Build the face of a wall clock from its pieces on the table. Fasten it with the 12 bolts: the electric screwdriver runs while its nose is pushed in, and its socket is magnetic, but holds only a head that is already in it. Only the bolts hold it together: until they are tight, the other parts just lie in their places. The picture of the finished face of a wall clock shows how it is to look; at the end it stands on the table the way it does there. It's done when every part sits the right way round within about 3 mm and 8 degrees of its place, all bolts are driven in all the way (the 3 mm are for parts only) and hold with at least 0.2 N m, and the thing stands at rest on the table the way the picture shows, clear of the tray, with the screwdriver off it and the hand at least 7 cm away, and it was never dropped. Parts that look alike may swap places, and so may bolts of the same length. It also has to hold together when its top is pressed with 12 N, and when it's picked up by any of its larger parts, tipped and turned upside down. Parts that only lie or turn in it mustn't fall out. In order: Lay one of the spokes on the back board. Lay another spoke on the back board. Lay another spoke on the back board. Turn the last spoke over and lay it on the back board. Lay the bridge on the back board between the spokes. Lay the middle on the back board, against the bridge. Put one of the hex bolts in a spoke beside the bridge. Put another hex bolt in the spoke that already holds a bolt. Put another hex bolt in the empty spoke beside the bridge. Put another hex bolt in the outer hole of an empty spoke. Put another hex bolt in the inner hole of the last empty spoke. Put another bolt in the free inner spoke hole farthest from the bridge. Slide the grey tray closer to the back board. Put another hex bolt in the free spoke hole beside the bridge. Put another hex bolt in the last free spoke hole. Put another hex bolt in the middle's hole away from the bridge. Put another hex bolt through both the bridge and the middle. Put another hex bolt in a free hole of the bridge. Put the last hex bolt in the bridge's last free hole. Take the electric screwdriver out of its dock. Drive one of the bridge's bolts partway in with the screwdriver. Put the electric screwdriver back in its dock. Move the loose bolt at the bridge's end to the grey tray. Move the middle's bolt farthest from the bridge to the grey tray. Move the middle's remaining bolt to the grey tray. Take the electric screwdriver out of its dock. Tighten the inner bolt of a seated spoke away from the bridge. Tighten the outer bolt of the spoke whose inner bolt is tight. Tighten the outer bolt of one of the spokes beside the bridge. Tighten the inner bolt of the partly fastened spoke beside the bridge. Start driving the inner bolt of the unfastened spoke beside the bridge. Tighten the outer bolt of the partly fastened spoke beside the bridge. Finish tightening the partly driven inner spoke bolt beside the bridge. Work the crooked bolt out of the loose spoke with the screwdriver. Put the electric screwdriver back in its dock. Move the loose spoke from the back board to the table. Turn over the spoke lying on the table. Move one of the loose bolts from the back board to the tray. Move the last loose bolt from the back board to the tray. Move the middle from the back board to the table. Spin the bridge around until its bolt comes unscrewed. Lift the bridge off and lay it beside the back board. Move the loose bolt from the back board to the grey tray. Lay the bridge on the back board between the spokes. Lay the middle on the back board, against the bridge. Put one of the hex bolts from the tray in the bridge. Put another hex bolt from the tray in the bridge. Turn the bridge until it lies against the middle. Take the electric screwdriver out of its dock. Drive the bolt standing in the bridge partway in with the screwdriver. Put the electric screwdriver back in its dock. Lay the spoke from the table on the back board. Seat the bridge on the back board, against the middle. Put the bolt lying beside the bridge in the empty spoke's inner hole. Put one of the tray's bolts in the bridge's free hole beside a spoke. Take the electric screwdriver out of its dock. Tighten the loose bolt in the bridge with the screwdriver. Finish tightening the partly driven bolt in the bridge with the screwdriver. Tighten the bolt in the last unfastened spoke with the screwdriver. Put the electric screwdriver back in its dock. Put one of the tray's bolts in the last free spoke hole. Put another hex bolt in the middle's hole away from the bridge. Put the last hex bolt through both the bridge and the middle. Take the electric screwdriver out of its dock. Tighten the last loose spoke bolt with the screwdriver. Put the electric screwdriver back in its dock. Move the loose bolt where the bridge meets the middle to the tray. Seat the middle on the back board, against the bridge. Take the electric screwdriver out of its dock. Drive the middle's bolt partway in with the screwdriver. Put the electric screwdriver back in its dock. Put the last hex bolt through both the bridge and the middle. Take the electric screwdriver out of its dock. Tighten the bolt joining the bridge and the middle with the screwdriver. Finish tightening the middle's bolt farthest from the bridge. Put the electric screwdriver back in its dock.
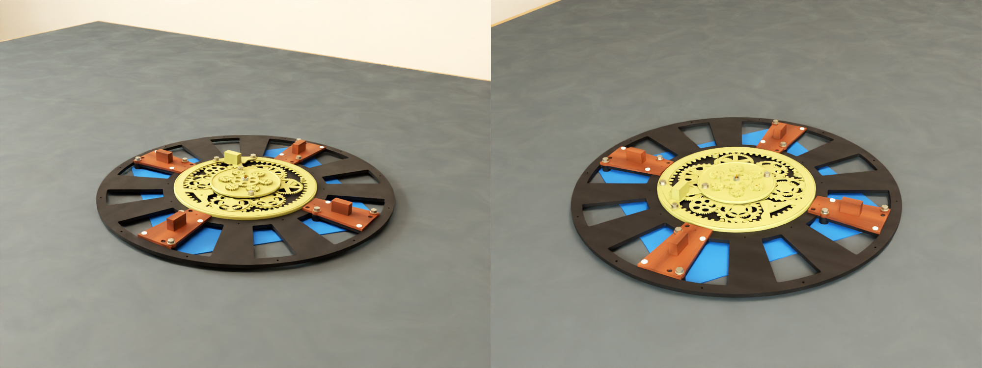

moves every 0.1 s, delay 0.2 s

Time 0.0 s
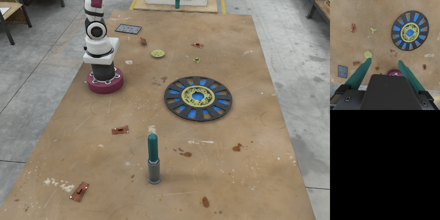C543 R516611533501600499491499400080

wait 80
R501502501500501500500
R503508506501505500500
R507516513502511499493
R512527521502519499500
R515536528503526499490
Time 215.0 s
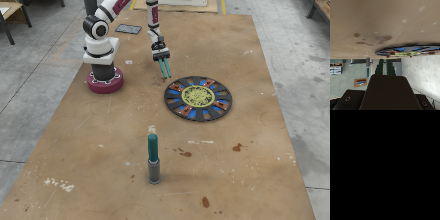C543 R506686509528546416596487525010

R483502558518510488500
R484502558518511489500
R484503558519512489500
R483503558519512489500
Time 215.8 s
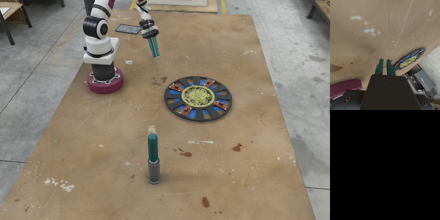C543 R491687555528573438586452481010

R483499559518515493500
R482501559518515494500
R482502559518515494500
R482502559519516495500
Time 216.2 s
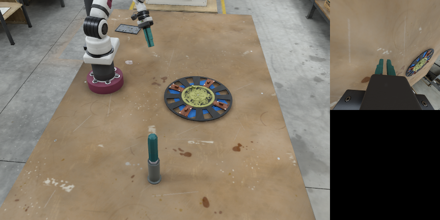C543 R483686579526584453573451453010

R483501558519516496500
R483500558518516497500
R482500559518516497500
R482500560518517498500
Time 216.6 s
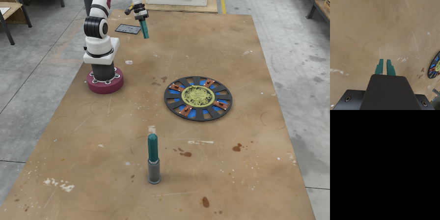C543 R475687602524592469556461427010

R482500561519517499497
R482500560519517500500
R484502555517515500505
R487506547514513501500
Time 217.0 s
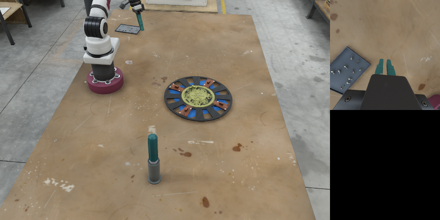C543 R467686626522597486535479409004

R491510533511509501500
R495512518506505501500
R497509507
R499505503502500500500
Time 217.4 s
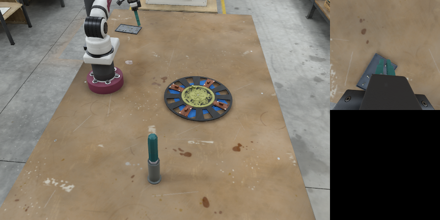C543 R461689645520598500517497402008

hold
hold
hold
hold
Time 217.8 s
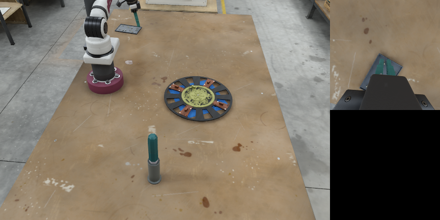C543 R461691646520598503516499401008

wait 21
R498501499
R492504499
R489507499499501501500
R490508499
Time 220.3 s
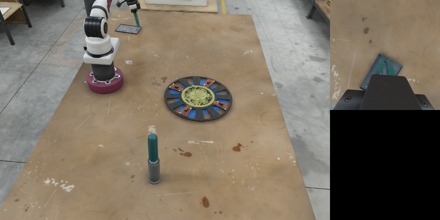C543 R460691646520598503516500401008

R493508499
R497506500
R499505500
R500504500
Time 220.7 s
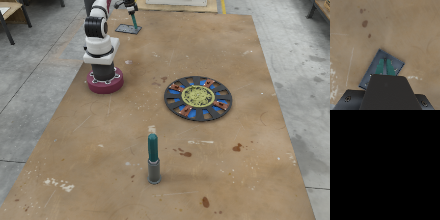C543 R457694646519598502515499401008

R500503500
R500502500
R500501500500500500492
hold
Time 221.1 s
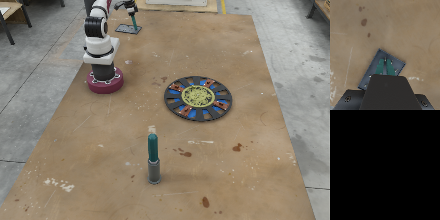C543 R456696646519598502515499401008

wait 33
R500500500
R500495500
R501489498
R504484491497498499500
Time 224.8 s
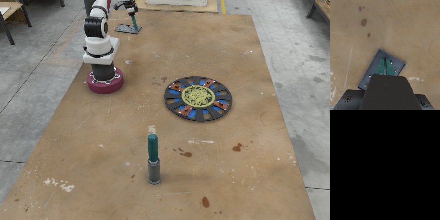C543 R456696646519598502515499401006

R509482481494497499500
R516486465489495498500
R523492452485493498500
R525496446483492499500
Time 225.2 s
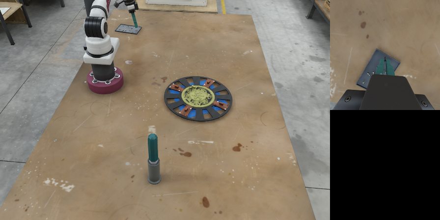C543 R458690642520598499517496402006

R525497445482493500500
R524498444481493501500
R523498443481493503500
R523499443482494504500
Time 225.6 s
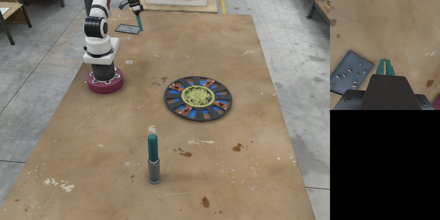C543 R467688625522596484526478406006

R523499444482494506500
R523499445482495508500
R523499445483495509500
R522499444484496510500
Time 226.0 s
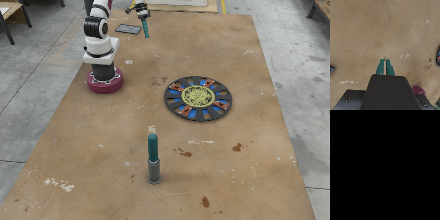C543 R478687599519590461538456419006

R522498443485496511500
R521497444486497513500
R521496445486498514500
R522496446487499514500
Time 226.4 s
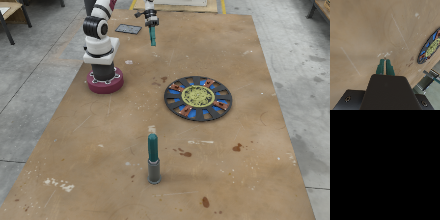C543 R488687577510581443550446432006

R521498446488499515500
R521498446490499516500
R521497446491500517500
R522497446492501518500
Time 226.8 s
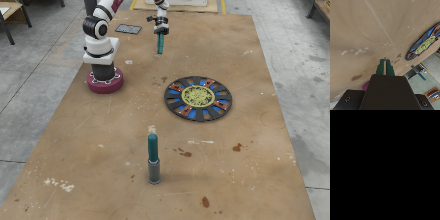C543 R498686555495571430562447442006

R522497447493502518500
R522497448495502518500
R522497448496502519500
R522497449497503519500
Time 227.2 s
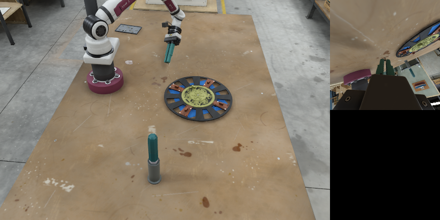C543 R506685536479561424572457446006

R522498450498504519500
R521500452500505518500
R519502454501505516500
R514506464501503512500
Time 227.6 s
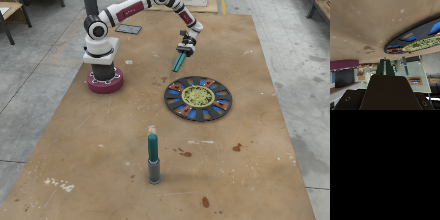C543 R517684512457548423579478442006

R509511477500502508500
R505512488
R502510495500500502500
R501506499
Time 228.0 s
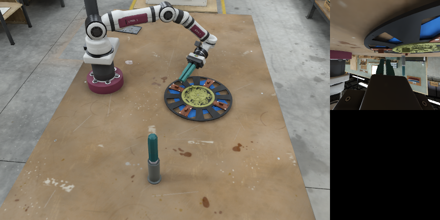C543 R523687498444540427577494437006

hold
hold
hold
hold
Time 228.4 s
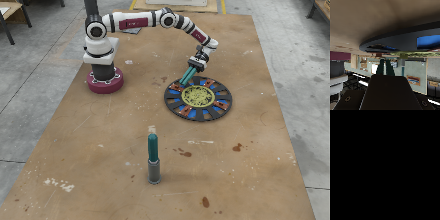C543 R523690496443539427578495437006

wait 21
R499503500499500499500
R499506500498500499500
R499506501
hold
R500501500
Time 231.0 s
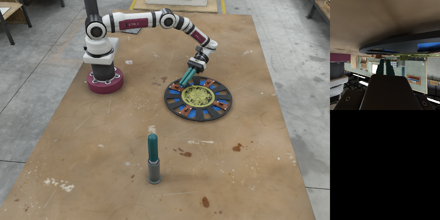C543 R523691496444538427577493437006

hold
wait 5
R501500500501499500500
R501500500502498501500
R501500500502498502500
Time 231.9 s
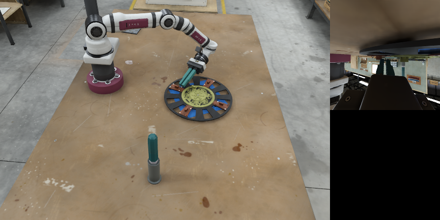C543 R523692497444538427578493437006

hold
hold
hold
hold
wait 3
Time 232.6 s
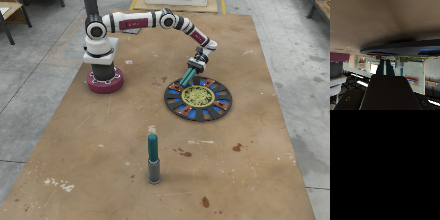C543 R523692497445539426579496439006

hold
R499500500500501499500
R499500500500502498500
hold
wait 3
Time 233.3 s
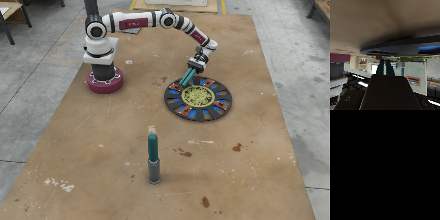C543 R523692497444540427578495437006

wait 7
R500501500
R500503500
R500504500
R500503500
R500503500
hold
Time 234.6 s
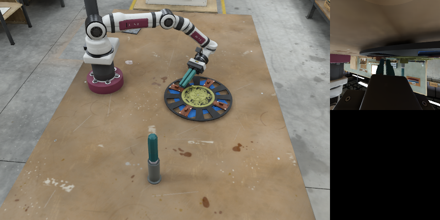C543 R523693497444540427578495437006

R500502500
hold
hold
R500500500
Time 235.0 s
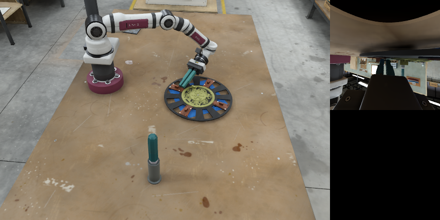C543 R523693497444540427578494437006

hold
hold
hold
hold
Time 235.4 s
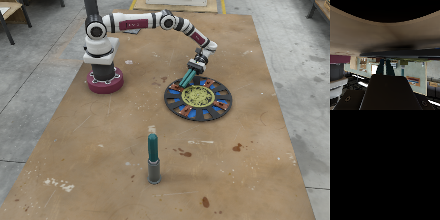C543 R523693497444540427578494437006

hold
hold
hold
hold
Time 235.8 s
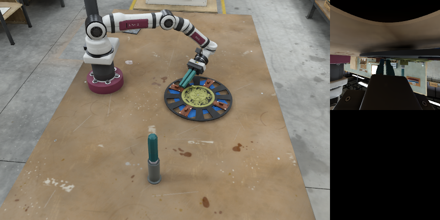C543 R523693497444540427578494437006

R500501500
R500502500
hold
hold
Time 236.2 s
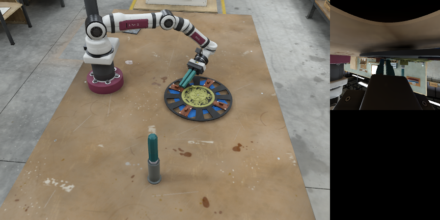C543 R523693497444540427578494437006

hold
hold
hold
hold
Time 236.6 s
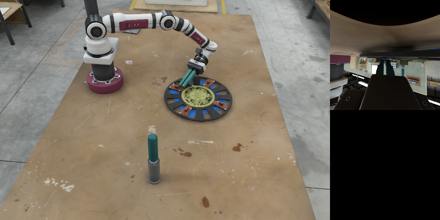C543 R523693497444539427578494437006

hold
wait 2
R500502500500500500509
R500501500
R500500500
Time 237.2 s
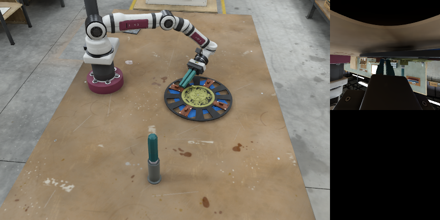C543 R523693497444539427578494437006

hold
R500500500501500500514
R500500500500500500504
R500500500500500500497
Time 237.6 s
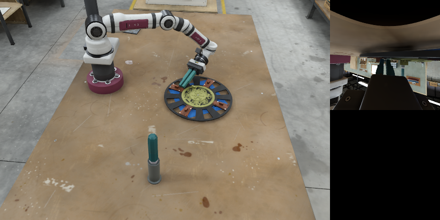C543 R523693497444539427578494437007

hold
R500500500500500500497
hold
hold
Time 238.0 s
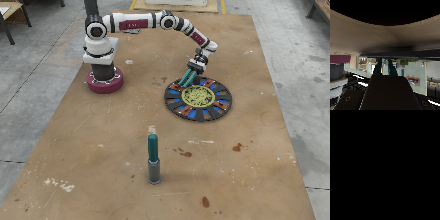C543 R523693497444539427578495437017

R500500500500500500497
hold
hold
hold
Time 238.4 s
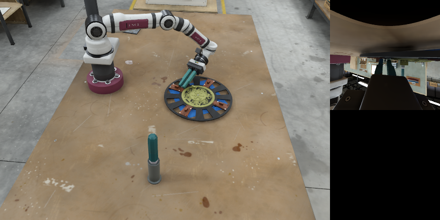C543 R523693497444539427578495437011

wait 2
R500498500
R500496500
R500493500
R500491500
R500493500
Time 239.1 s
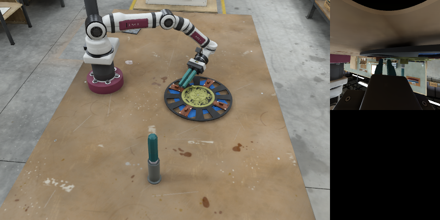C543 R523692497444539427578495437011

hold
hold
hold
hold
hold
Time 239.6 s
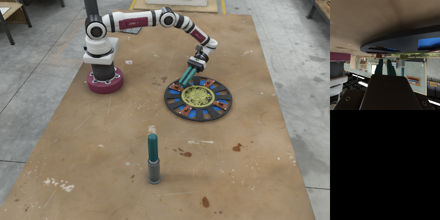C543 R523690497444539427578495437011

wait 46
R499497502
R497493505501500499500
R492492516503500496500
R485493529505501493500
R480496541507502491500
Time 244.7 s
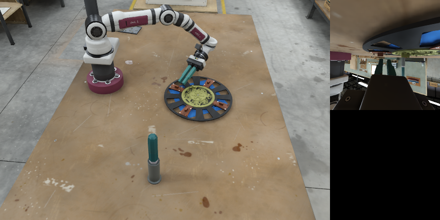C543 R522688498445541427578494437011

R476499549508502490500
R474500552509502489500
R473501552509503489500
R473502552509503489500
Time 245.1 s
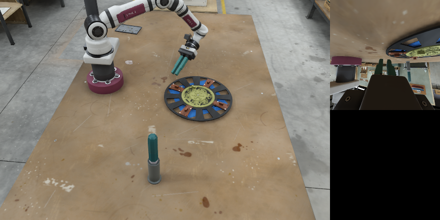C543 R515687513450553432577491436011

R474502553509503489500
R475502554510503489500
R475501554510504489500
R475500553510504490500
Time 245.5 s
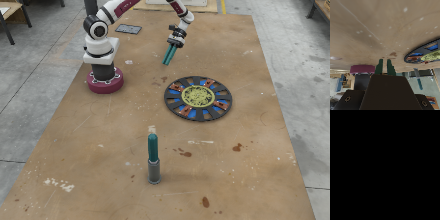C543 R502687537460570441573486433011

R475500553510503490500
R475501554510503490500
R475501554511503490500
R475501553511504490500
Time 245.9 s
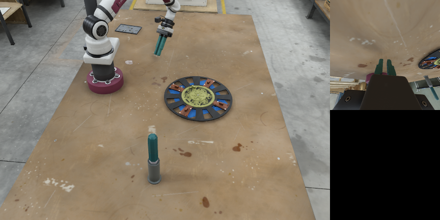C543 R491687558470582452568484429011

R475501553511504490500
R475501553511503490500
R476499552511503491500
R476499553511504491500
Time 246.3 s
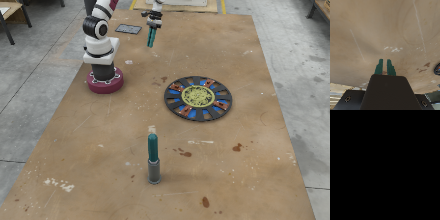C543 R480688580481592466562484424011

R476500554511504491500
R475500554511503490500
R475500554512503490500
R475500554512503491500
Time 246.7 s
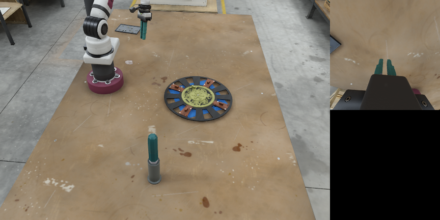C543 R470687601493598480557487419011

R476499552512503491500
R476499552512503491500
R476498553512503492500
R479502548510502493500
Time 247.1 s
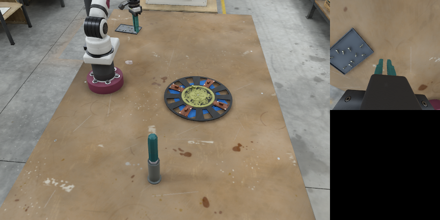C543 R459687622507600495552492415011

R484508540509502494500
R490512526507501496500
R495512512
R498508504502500499500
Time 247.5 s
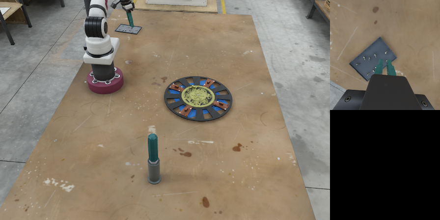C543 R451689640516598506548498412011

hold
hold
hold
hold
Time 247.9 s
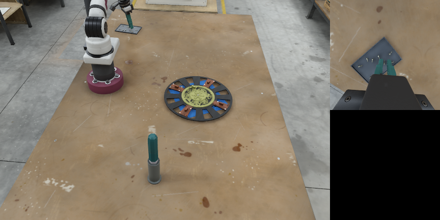C543 R450692642518598509548499412011

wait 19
R498501500
R493504497500500501500
R490506495
R492507496
R495506498
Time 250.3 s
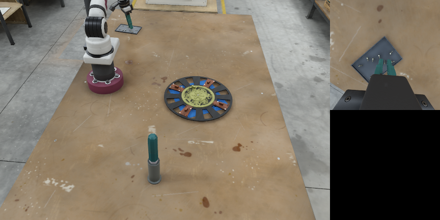C543 R449692642517598509548499412011

R498506499
R499505499
R500504500
R500503500
